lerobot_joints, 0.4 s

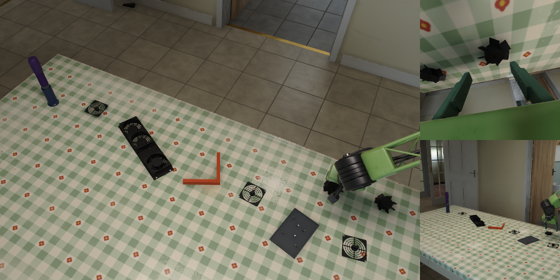R joints -10 61 69 -28 66 130, 1021 65 50, -13 -45 -88, 96 -26 -1, 81. Torso joints 605. Base. Camera 1356 780 1084, 11 -62 -78, -98 -17 0
{"j1.pos": -10.0, "j2.pos": 60.6, "j3.pos": 69.2, "j4.pos": -27.7, "j5.pos": 65.6, "j6.pos": 130.1, "grip.pos": 78, "t1.pos": 605.0, "forward.pos": 0.0, "left.pos": 0.0, "turn_left.pos": 0.0}

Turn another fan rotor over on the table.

{"j1.pos": -11.1, "j2.pos": 62.6, "j3.pos": 66.5, "j4.pos": -31.4, "j5.pos": 69.6, "j6.pos": 131.8, "grip.pos": 78, "t1.pos": 604.8, "forward.pos": -0.2, "left.pos": 0.1, "turn_left.pos": 0.0}
